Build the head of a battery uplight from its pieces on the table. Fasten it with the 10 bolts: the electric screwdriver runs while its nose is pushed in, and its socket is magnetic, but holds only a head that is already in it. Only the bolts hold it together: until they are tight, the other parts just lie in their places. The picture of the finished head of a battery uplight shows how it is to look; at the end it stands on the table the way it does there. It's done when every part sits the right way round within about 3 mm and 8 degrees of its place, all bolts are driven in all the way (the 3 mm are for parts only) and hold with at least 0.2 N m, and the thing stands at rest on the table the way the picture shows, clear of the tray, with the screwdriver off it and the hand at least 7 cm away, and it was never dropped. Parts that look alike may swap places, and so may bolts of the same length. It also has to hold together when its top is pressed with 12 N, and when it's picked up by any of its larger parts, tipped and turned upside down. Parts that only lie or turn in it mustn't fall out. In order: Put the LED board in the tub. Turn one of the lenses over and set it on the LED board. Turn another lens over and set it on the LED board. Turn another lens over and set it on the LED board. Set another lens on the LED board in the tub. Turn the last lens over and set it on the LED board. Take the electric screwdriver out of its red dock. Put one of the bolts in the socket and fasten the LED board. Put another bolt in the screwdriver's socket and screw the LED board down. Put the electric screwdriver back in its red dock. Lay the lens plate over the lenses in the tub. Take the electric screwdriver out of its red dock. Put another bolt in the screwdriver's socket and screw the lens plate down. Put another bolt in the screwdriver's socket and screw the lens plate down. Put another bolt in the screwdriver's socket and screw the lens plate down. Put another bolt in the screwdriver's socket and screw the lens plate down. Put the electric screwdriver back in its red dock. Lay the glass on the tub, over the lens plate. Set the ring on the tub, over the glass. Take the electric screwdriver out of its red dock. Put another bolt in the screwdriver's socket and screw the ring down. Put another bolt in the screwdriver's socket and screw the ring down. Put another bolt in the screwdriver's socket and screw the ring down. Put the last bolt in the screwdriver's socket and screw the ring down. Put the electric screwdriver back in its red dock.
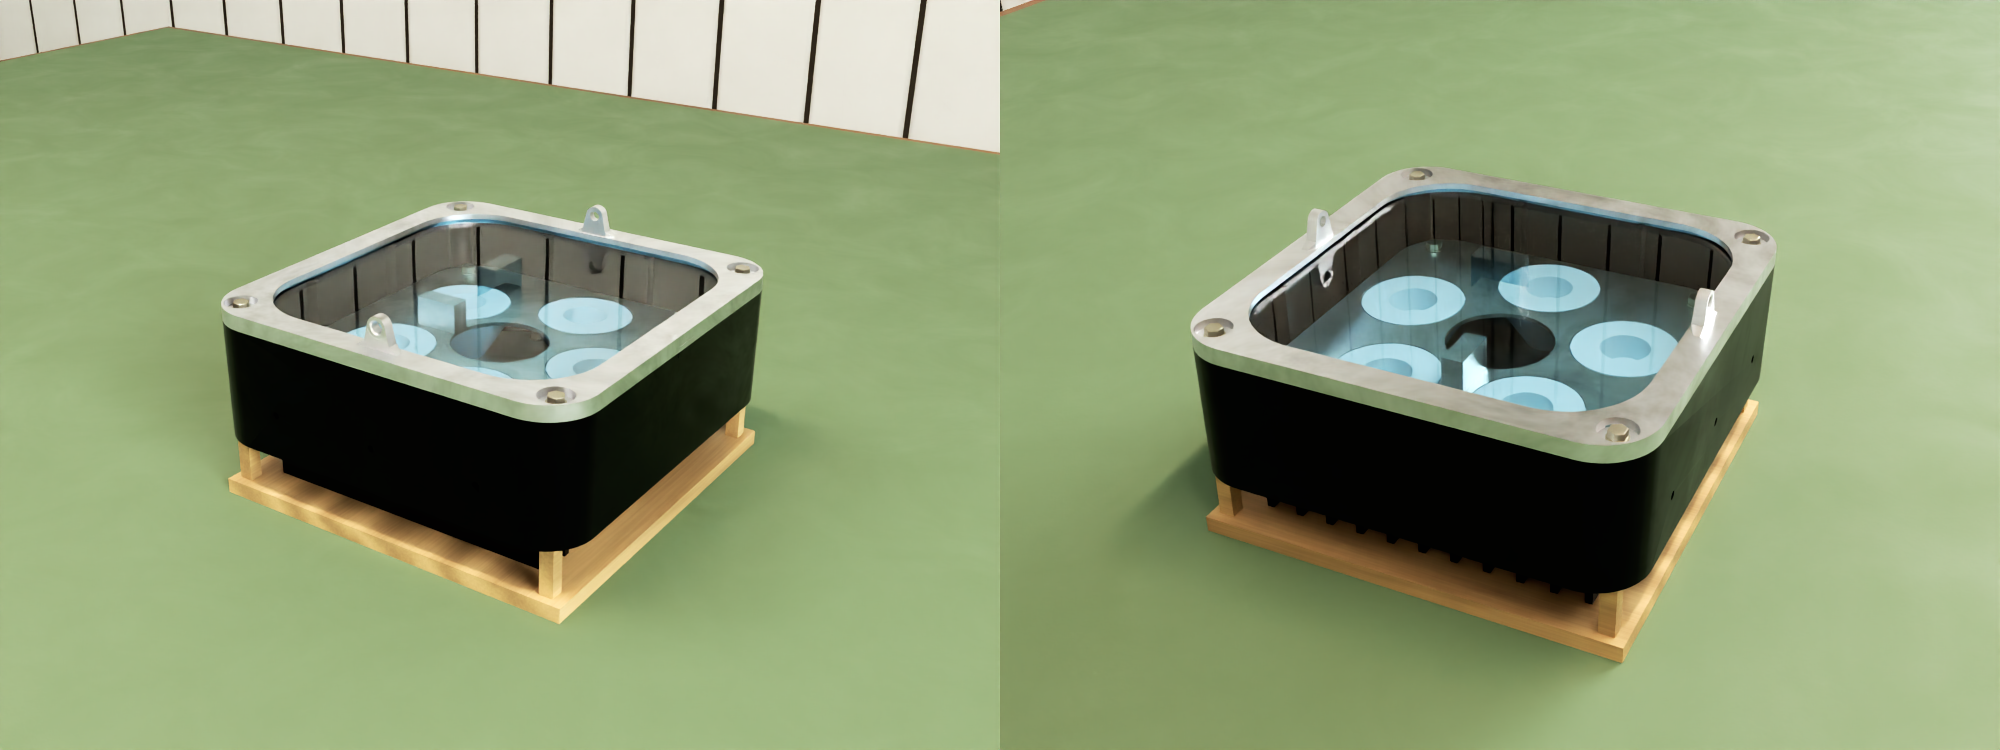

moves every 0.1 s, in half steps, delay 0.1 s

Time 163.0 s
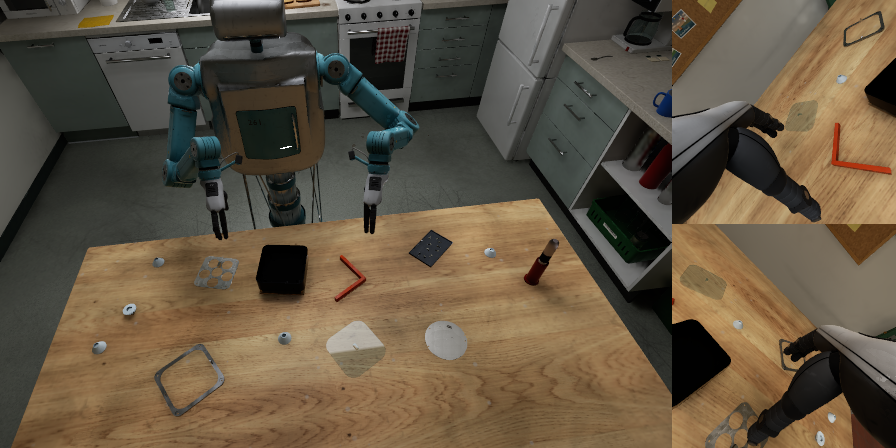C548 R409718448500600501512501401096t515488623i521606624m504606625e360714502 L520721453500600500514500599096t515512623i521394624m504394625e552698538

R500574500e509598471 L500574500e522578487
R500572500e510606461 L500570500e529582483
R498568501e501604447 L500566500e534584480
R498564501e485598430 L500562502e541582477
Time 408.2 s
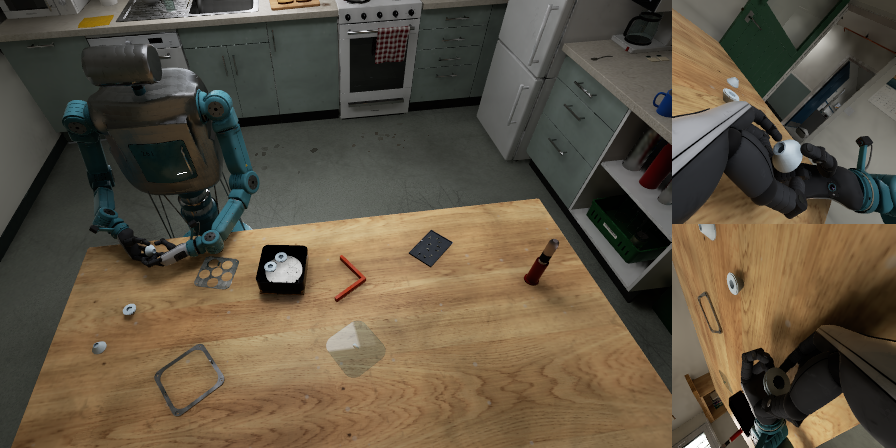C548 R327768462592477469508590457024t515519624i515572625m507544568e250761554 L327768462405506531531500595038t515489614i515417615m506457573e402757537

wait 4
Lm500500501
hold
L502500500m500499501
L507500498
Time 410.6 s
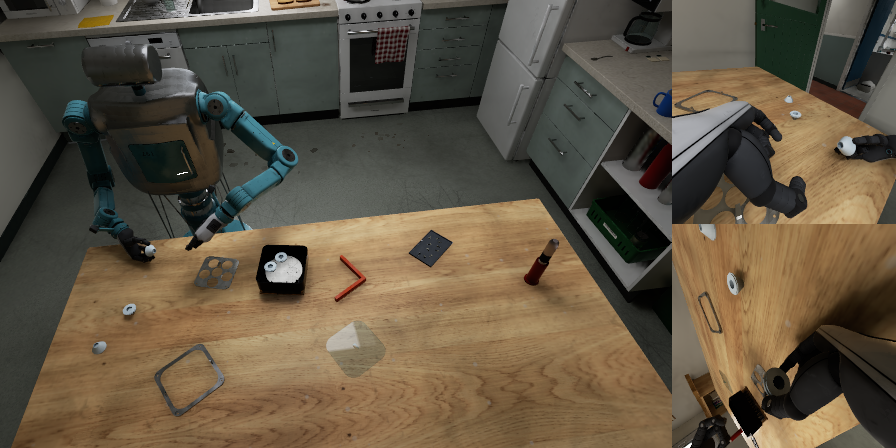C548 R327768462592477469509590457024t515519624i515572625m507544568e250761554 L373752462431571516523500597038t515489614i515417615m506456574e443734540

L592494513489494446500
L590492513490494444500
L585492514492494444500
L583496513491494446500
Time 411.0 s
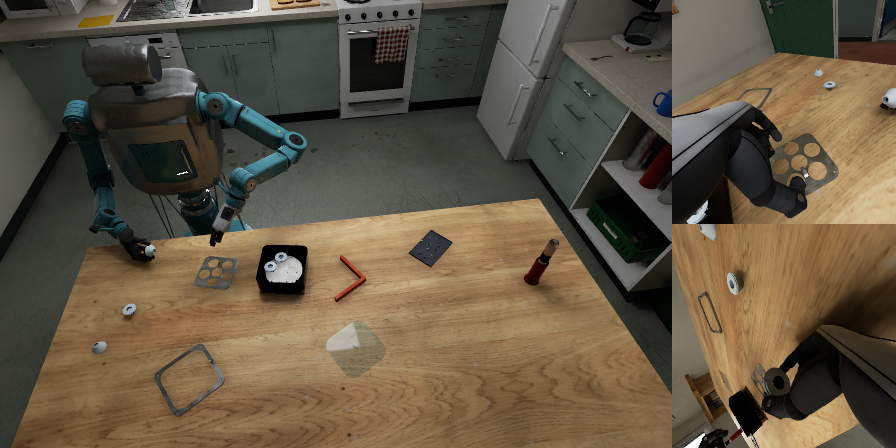C548 R327768462592477469508590457024t515519624i515572625m507544568e250761554 L394751464465594506518500598038t515489614i515417615m506456574e453722545

L579500514492496450500
L561500512495496462500
L540498506498498475500
L518498503499500487500
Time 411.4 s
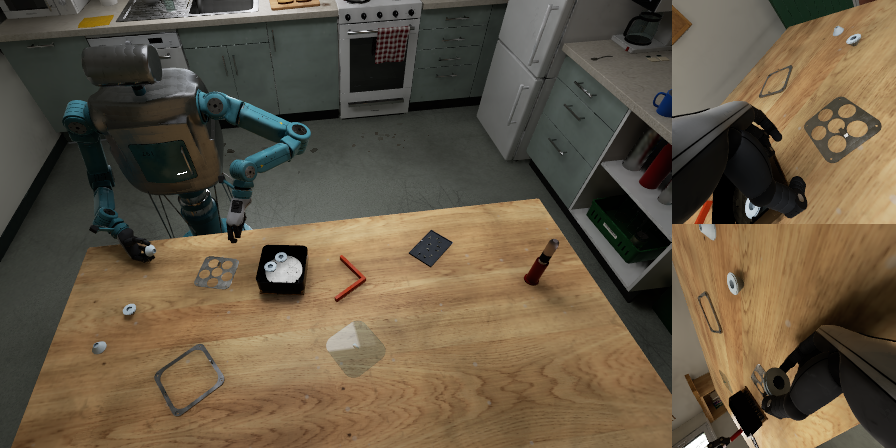C548 R327768462592477469508590457024t515519624i515572625m507544568e250761554 L410752466497600500514500599038t515489614i515417615m506456574e457714549

hold
Ri501495499
hold
hold
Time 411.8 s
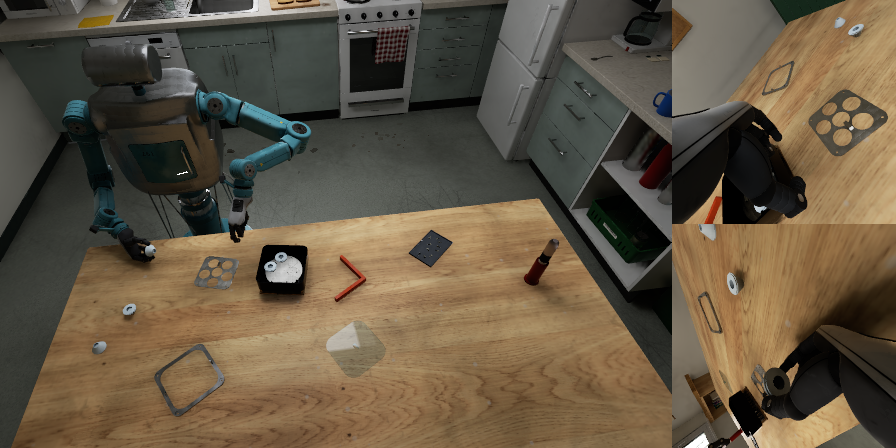C548 R327768462592477469508590457024t515519624i515572625m507544568e250761554 L412751466500600500515500599038t515489614i515417615m506456574e458714549

hold
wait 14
R500494500
R500484500
R500470500
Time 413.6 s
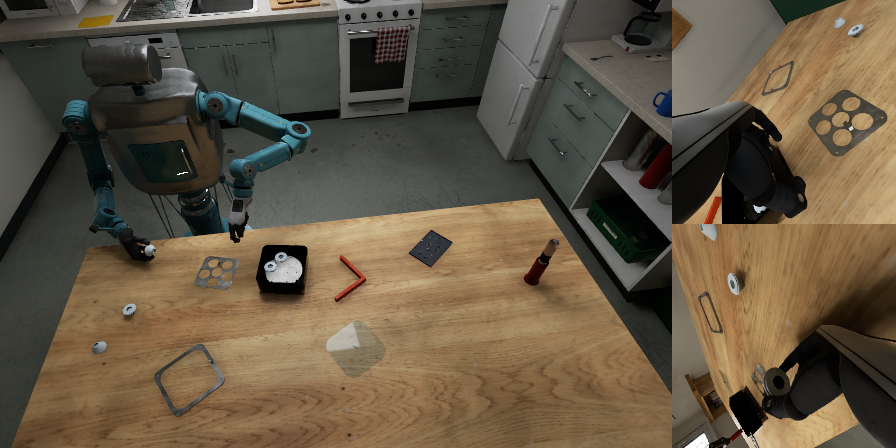C548 R327767462592477469508590457024t515519624i515572625m507544568e250761554 L412751466500600500515500599038t515489614i515417615m506456574e458714549

R500460500
R500462500
R500472502
R500484502
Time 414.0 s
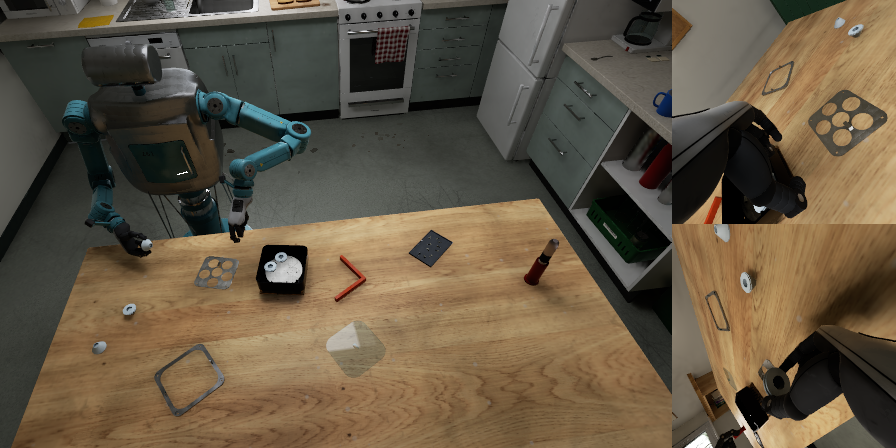C548 R327760462592477469508590457024t515519624i515572625m507544568e251761553 L412751466500600500515500599038t515489614i515417615m506456574e458714549

R500494500
hold
hold
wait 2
B501501502
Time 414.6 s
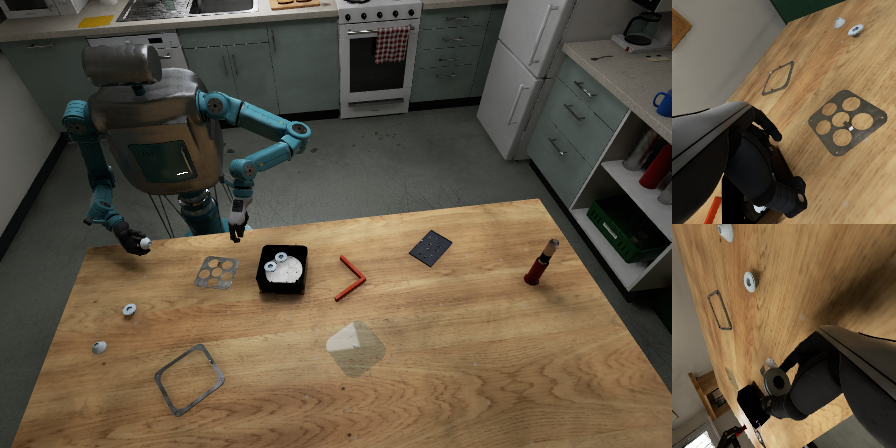C548 R327758462592477469508590457024t515519624i515572625m507544568e251761553 L412751466500600500515500599038t515489614i515417615m506456574e458714549

B504507512
B509516527
B514525542
B518533554
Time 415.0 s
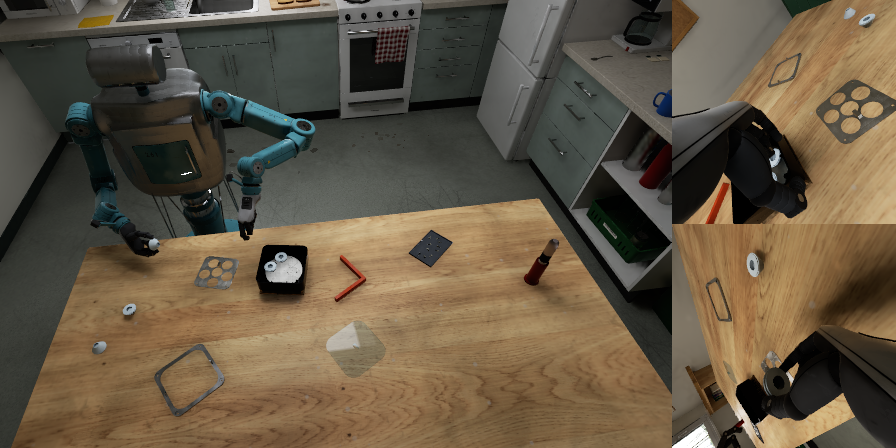C548 R338758461594476474511590458024t515519624i515572625m507544568e255761548 L423751469501600500509500600038t515489614i515417615m506456574e462714553

R502500500 B521538563
B522540567
B522540568
B520538564
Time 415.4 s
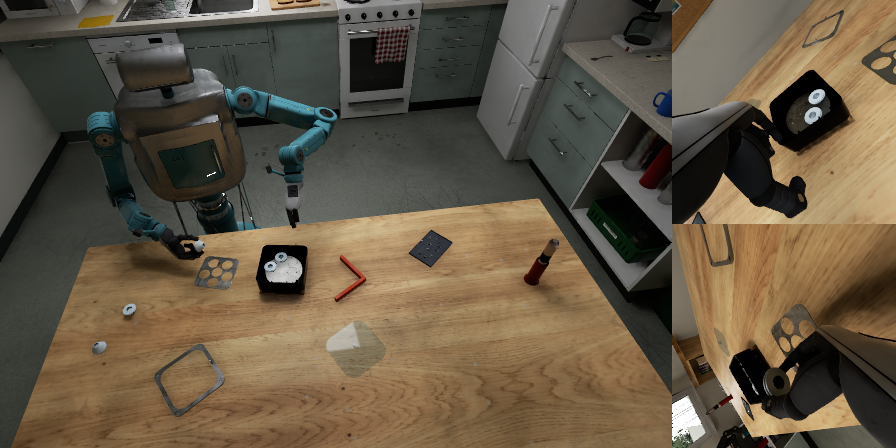C548 R380758459597477493519590461024t515519624i515572625m507544568e279761529 L461751484500600500489500599038t515489614i515417615m506456574e482714572

B518533557
B515527546
Ri501496500 B511519532
B506510517
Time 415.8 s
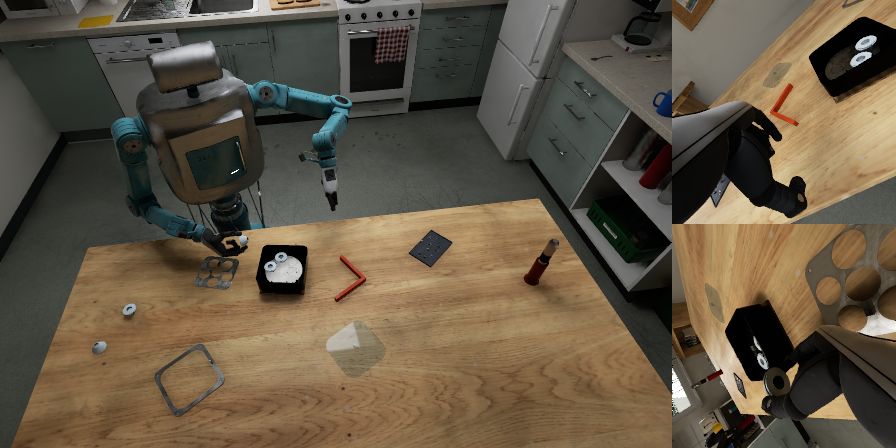C548 R413758464597477509525590465024t515519624i515572625m507544568e305761516 L489751502500600500473500596038t515489614i515417615m506456574e496714594

hold
Ri500495499
hold
hold
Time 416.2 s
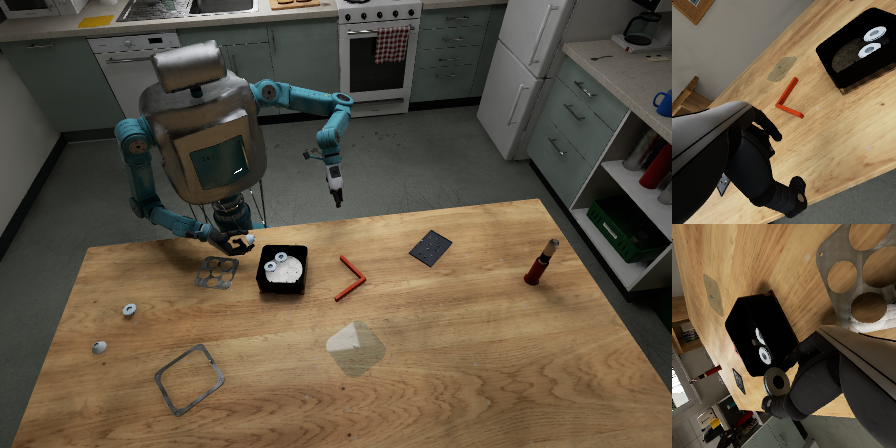C548 R416758464597477511526590465024t515519624i515572626m507544568e309761514 L492751504500600500471500596038t515489614i515417615m506456574e499714598

Rt501505499
hold
hold
hold
